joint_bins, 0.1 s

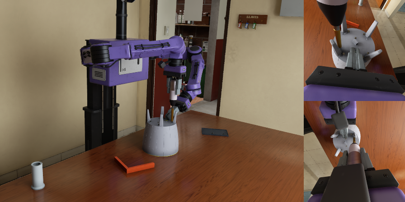R joints 100 37 91 95 58 118 108, 514 -128 299, 0 -1 -100, 100 2 0, 35. L joints 92 21 63 88 -11 -36 105, 475 -100 160, -14 -81 -56, -99 17 0, 2. Torso joints 771. Base. Camera 1288 -1297 619, -59 77 -26, 79 62 4

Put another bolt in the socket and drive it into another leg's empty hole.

128 128 128 128 128 128 128 67 128 128 128 128 128 128 128 16 128 128 128 128
